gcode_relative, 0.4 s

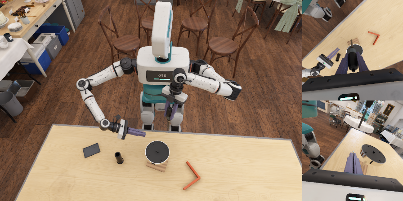R 414 -108 936, -1 93 -38, 97 9 21, 2. L 406 48 1152, 26 -15 -95, 50 87 0, 30. Base. Camera 1013 21 2026, -63 -7 -77, -8 100 -3

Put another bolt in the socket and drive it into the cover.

T1 G91 G1 X-9.9 Y63.0 Z24.2 A10.7 B11.1 C-2.0 S4.8
T2 G91 G1 X3.4 Y-58.9 Z1.9 A0.1 B-0.1 C0.1 S0.0
